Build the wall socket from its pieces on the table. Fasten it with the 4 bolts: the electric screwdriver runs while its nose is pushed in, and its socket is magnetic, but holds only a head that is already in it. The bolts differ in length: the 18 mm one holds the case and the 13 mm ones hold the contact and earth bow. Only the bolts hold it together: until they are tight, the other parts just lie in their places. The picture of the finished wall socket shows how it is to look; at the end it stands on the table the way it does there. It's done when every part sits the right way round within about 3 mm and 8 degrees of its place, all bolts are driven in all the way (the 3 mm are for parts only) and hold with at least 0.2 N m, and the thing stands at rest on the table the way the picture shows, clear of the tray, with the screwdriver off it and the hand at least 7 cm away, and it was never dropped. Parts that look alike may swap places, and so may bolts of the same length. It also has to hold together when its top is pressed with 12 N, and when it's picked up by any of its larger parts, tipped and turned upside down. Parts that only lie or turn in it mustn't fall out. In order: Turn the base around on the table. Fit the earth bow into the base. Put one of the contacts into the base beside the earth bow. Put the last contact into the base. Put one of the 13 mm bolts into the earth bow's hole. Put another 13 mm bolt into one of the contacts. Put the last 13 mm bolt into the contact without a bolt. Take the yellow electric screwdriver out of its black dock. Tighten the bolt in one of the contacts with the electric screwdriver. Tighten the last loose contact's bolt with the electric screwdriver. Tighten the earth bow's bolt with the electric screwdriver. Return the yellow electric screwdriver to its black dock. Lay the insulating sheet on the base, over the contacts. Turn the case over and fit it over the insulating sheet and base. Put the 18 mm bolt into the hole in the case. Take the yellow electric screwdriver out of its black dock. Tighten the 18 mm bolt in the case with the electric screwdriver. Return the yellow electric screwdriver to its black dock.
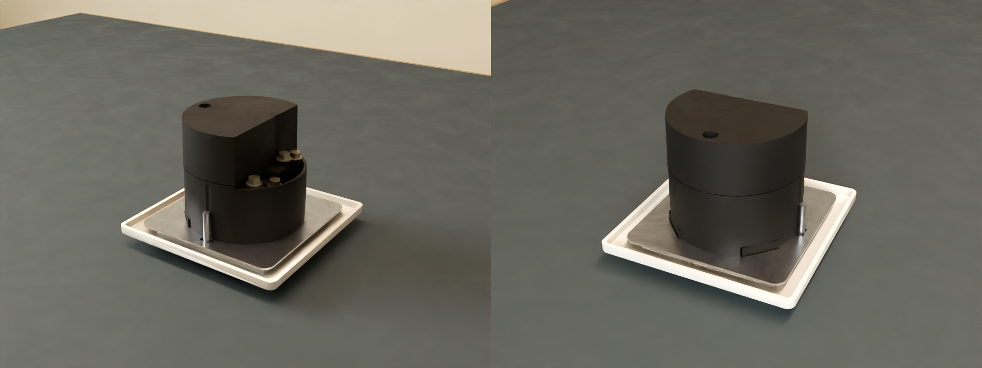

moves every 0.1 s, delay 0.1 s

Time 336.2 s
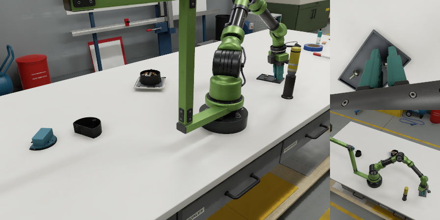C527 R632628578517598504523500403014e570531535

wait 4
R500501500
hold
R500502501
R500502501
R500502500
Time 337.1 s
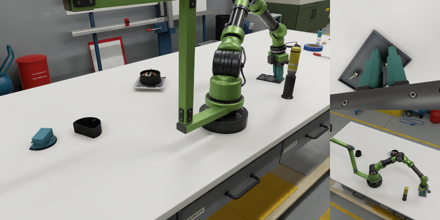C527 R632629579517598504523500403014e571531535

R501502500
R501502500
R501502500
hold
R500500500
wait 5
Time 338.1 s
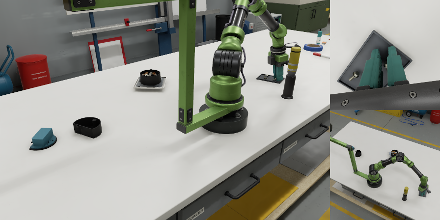C527 R633629578517598504523500403014e571531535

hold
hold
hold
R500500500500500500486
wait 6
R500498500
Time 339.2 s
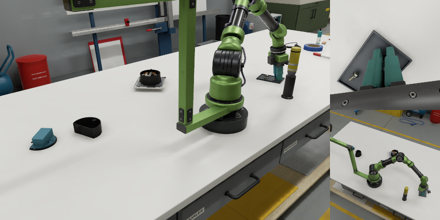C527 R633629578517598504523500403008e571531535

R499495500
R498491500
R498489499
R499490499
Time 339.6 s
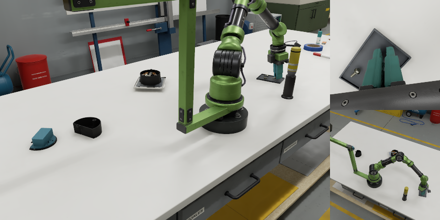C527 R632627578517598504523500403008e570530535

R499493500
R499496500
hold
hold
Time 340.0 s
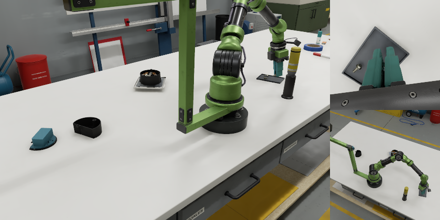C527 R632624578517598504523500403008e569528534

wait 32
R499498500
R497494501
R492487501499499499500
R484479502498497498500
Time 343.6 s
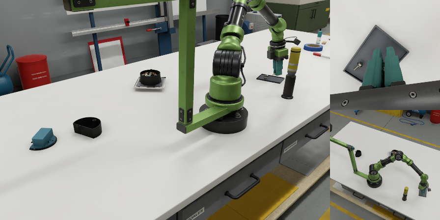C527 R631622578517598504523500403008e569528533

R476473503497497498500
R469470503496496497500
R465470503496495497500e477480485
R462473503497494497500
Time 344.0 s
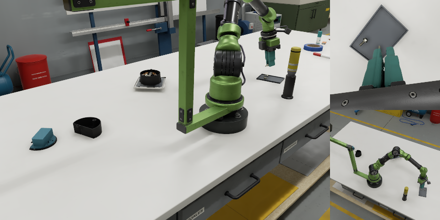C527 R619610580521598501529495404008e560521530

R460476503497494497500
R457478502497494496500
R455479501498493496500
R454482500499492495500
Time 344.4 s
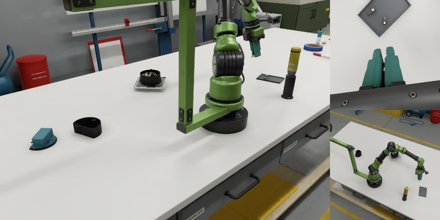C527 R601600581527596500537490408008e549513522

R453484500500492495500
R453487500502492496500
R454489499503491496500
R453491498504491495500
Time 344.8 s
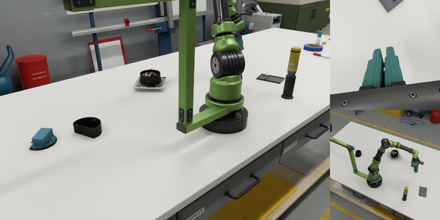C527 R581593581533594506547488413008e540507511

R452492497505491494500
R453494497507491494500
R453495497508491494500
R452496496509490494500
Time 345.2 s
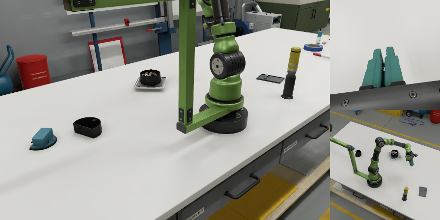C527 R560590579540590519558491419008e536503500

R452497495510490493500
R452499494511491493500
R452500493511491492500
R453501493512491492500
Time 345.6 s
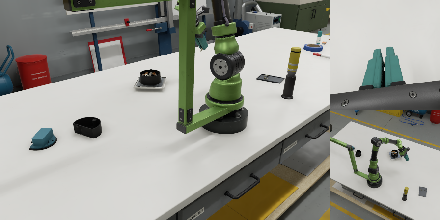C527 R539588577545581539569496428008e534502492

R452502492514491492500
R451504492515491491500
R451505492515491490500
R452507492515491490500e459514495
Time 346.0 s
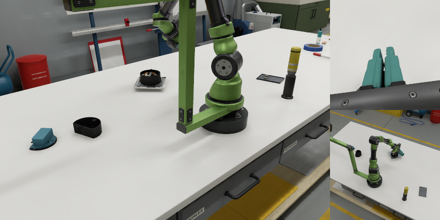C527 R518590573548564561578500438008e527503490

R452508491516492491500
R452509491517492491500
R454511491516493490500
R456514491516493490500
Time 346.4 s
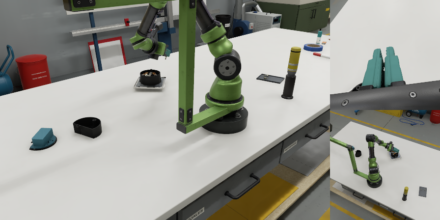C527 R497593569547540579586502448008e508511487

R460516492515494491500
R465518492513495492500
R472517494511496493500
R481513496507497495500
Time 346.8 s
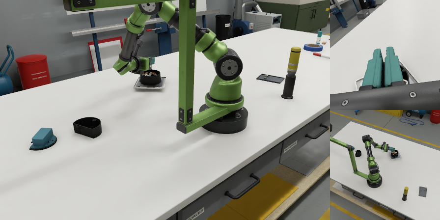C527 R480600565544516589590501456008e488527482

R490508498504499498500
R496504499
R499501500500500500500
hold
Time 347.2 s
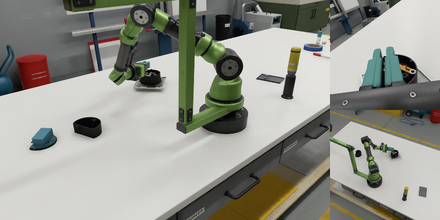C527 R476603564543509590590501457008e482535480

hold
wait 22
R503500499
R507500497
R513500495
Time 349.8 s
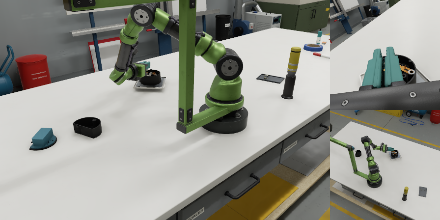C527 R477603564543509590590500457008e482535480

R520501492
R520503492
R515505494
R508505497
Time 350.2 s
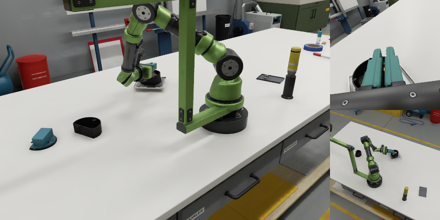C527 R485604561542509590590501457008e484532479

R503505499500500499500
hold
hold
hold
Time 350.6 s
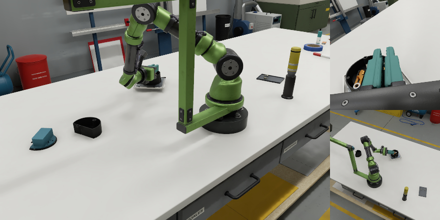C527 R486606561542509590590500457008e483533479

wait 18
R500502500
R500503500
R500503500
R500503500
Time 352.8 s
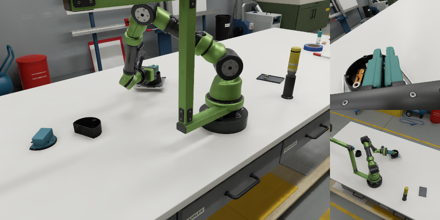C527 R486607561543509590590500457008e483534479

R500503500
R500503500
R500504500
R500504500
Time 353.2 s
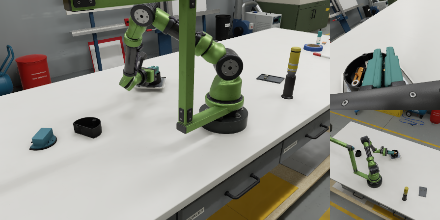C527 R486608561542509590590500457008e482535479

R500503500
R501503500
hold
R500500500500500500500
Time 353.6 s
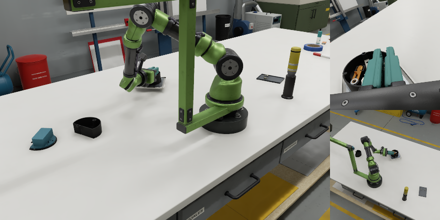C527 R486609561543508590590500457008e482536479

hold
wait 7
R500500500500500500514
R500500500499500500505
hold
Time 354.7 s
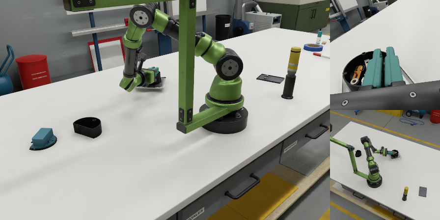C527 R486609561543509590590500457008e482536479

hold
hold
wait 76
R500500499
R499500498
